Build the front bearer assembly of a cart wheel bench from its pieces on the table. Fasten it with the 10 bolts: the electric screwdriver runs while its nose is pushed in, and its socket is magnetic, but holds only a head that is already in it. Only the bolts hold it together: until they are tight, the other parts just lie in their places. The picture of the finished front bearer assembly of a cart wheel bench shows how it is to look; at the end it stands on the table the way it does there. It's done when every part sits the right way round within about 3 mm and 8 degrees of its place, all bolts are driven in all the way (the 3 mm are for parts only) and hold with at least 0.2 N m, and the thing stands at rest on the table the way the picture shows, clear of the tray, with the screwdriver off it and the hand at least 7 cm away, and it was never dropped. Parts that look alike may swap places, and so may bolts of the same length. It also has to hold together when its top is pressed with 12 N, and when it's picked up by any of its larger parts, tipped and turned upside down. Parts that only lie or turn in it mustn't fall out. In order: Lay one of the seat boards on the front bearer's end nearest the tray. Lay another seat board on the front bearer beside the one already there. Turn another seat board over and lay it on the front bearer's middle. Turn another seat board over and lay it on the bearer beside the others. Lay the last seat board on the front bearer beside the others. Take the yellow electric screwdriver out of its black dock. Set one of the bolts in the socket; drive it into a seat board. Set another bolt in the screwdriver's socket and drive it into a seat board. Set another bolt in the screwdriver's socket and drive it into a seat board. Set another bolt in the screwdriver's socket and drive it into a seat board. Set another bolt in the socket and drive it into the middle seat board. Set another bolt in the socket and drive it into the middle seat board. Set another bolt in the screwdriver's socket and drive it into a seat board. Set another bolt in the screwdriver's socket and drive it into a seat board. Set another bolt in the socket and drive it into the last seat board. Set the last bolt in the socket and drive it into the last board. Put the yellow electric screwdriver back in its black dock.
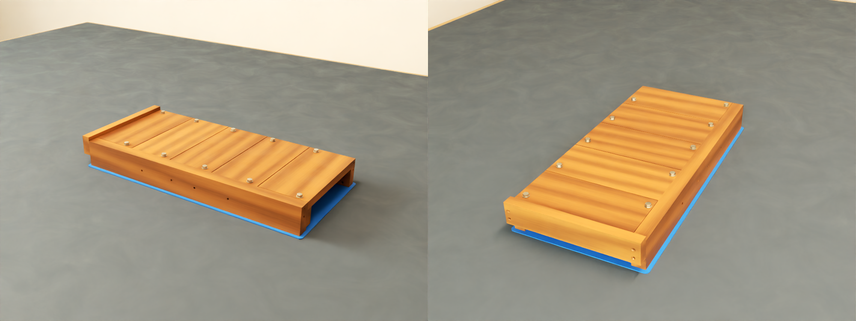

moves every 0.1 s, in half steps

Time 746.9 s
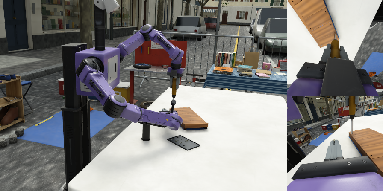C516 R532636640483508598598501517002e469603555 L550611684501600501407501536029e505529749

L500512500
hold
hold
hold
hold
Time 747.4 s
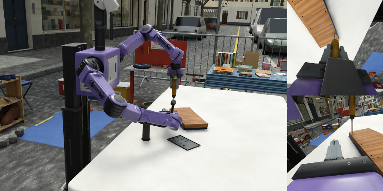C516 R532636640483508598598501517002e469603555 L550612684501600501407501536029e505529749

hold
hold
hold
hold
hold
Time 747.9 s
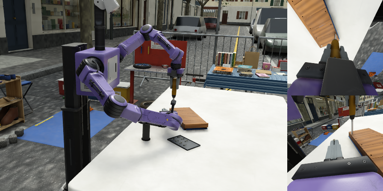C516 R532636640483508598598501517002e469603555 L550612684501600501407501536029e505529749

hold
hold
hold
hold
hold
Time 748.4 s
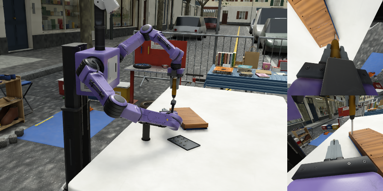C516 R532636640483508598598501517002e469603555 L550612684501600501407501536029e505529749

hold
hold
hold
hold
hold
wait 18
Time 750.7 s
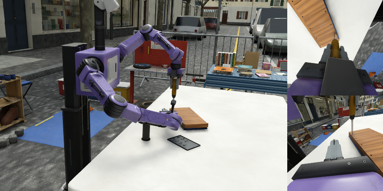C516 R532636640483508598598501517002e469603555 L550612684501600501407501536029e505529749

hold
hold
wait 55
L502506501
L502500501
L502490501
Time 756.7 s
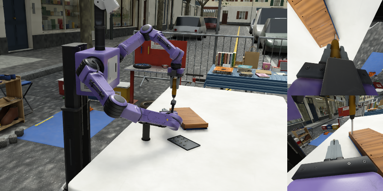C516 R532636640483508598598501517002e469603555 L551611684501600501407501536029e505529749

L500476500
L499460497
L494440487e486484498
L487434470
L480436447
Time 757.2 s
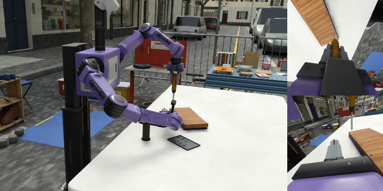C516 R532636640483508598598501517002e469603555 L549602681501600501407501536029e503526748

L471442423
L464446406
L458450396
L456452391
L455452388e493484418
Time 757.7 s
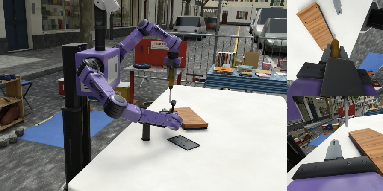C516 R532636640483508598598502517002e469603555 L542591661501600501407501536029e501520734

L455458393
L460468403
L467484420
L475502435
L481514454
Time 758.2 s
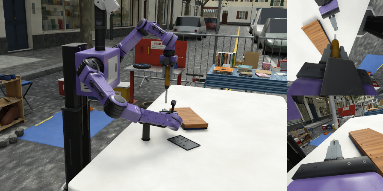C516 R532636640483508598598502517002e469603555 L534587642501600501407501536029e499519718

L487516468
L493512483
L496506492
hold
hold
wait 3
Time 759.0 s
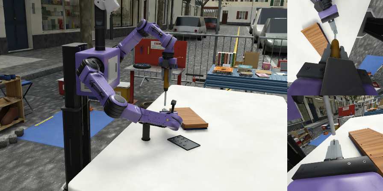C516 R532636640483508598598502517002e469603555 L533589639501600501407501536029e499520714

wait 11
L497500501
L497504501
L496510501
L495514503
L495514503
